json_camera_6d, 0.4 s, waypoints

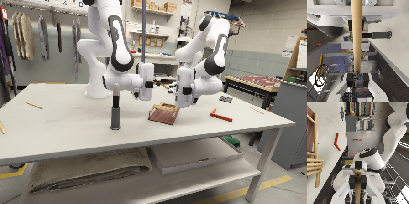R 24 -106 903, 93 -3 36, 10 -94 -33, 11. L 87 -63 801, -94 8 -34, -5 94 35, 18. Camera 406, 10 -94 -33
{"right": {"position": [0.024, -0.106, 0.903], "rotation": [-0.344, -0.344, 0.874, 0.096, -0.939, -0.332], "gripper": 0.011}, "left": {"position": [0.087, -0.063, 0.801], "rotation": [-0.346, -0.344, 0.873, -0.048, 0.936, 0.349], "gripper": 0.018}}

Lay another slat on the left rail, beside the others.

{"right": {"position": [0.024, -0.106, 0.903], "rotation": [-0.344, -0.343, 0.874, 0.095, -0.939, -0.331], "gripper": 0.008}, "left": {"position": [0.084, -0.063, 0.800], "rotation": [-0.347, -0.343, 0.873, -0.048, 0.936, 0.349], "gripper": 0.018}}
